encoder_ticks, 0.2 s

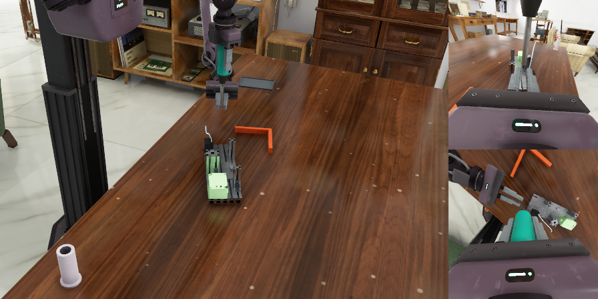R joints 120 -3 -117 94 -59 28 -47, 427 72 294, 1 0 -100, 81 -59 0, 36. L joints 47 58 -110 95 29 34 -126, 421 91 139, 34 -93 -12, -94 -35 0, 12. Torso joints 806. Base. Camera 908 -1225 873, -28 79 -54, 93 36 4
3413,2011,720,3117,1373,2362,1517,36,2586,2710,796,3123,2377,2437,611,12,806,0,0,2048

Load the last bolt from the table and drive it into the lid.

3413,2037,714,3133,1371,2356,1521,26,2615,2758,788,3152,2325,2424,637,12,807,0,0,2048
